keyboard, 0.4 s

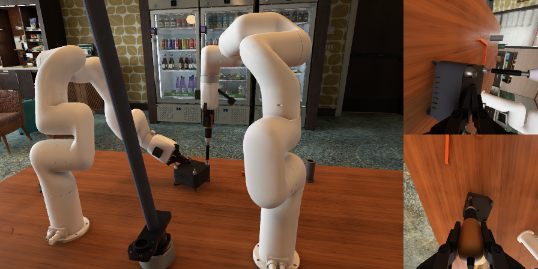R 22 306 1061, -5 100 -8, -30 -9 -95, 34. L -97 483 1062, 86 46 -22, 45 -89 -11, 4. Camera 582, -1 33 94, 100 2 0

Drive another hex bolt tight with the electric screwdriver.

R> f3 x34 L> z2
